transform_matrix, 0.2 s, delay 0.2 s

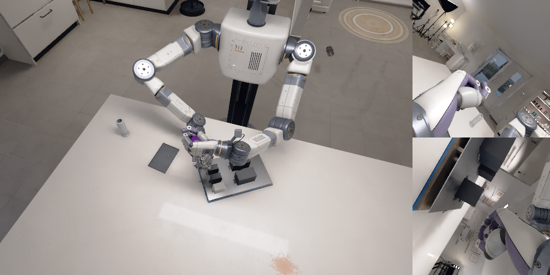R 624 -75 873, 97 -15 -22, 15 99 0, 0, tips 18 41 106, 19 53 107, 6 45 63, -10 43 56, -22 42 51. L 587 -139 1092, -49 -87 3, -86 48 -18, 0, tips 38 -65 101, 20 -36 72, 5 -35 72, -9 -31 71, -23 -34 71. Base. Camera 1045 81 1784, -54 -16 -83, -30 95 2
right matrix: -0.213 0.151 0.965 0.624 0.033 0.989 -0.147 -0.075 -0.976 0.000 -0.216 0.873; gripper: 0.000; thumb: 0.018 0.041 0.106; index: 0.019 0.053 0.107; middle: 0.006 0.045 0.063; ring: -0.010 0.043 0.056; little: -0.022 0.042 0.051
left matrix: -0.139 -0.861 -0.489 0.587 0.115 0.476 -0.872 -0.139 0.984 -0.177 0.032 1.092; gripper: 0.000; thumb: 0.038 -0.065 0.101; index: 0.020 -0.036 0.072; middle: 0.005 -0.035 0.072; ring: -0.009 -0.031 0.071; little: -0.023 -0.034 0.071
base: 0.000 0.000 0.000

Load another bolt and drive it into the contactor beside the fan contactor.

right matrix: -0.210 0.215 0.954 0.620 0.047 0.977 -0.210 -0.076 -0.976 0.001 -0.216 0.876; thumb: 0.018 0.046 0.104; index: 0.020 0.047 0.104; little: -0.021 0.042 0.052
left matrix: -0.143 -0.861 -0.488 0.587 0.109 0.476 -0.873 -0.139 0.984 -0.178 0.026 1.093; thumb: 0.034 -0.068 0.100; index: 0.021 -0.042 0.051; middle: 0.005 -0.041 0.051; ring: -0.010 -0.042 0.047; little: -0.022 -0.040 0.045
